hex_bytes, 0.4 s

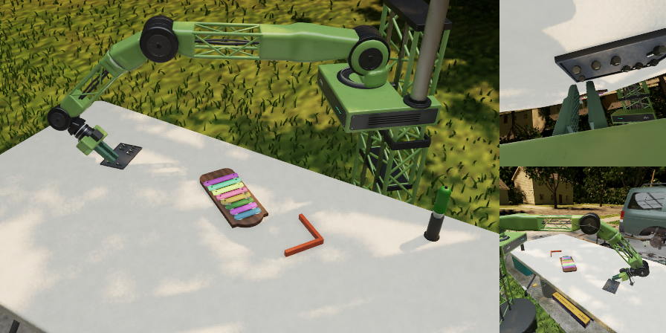R -477 1099 1536, 73 64 -23, 30 1 96, 14. Base. Camera 1123, 1 59 81, 100 -1 0

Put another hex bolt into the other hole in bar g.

8218028897EE8087F9DD0800800800
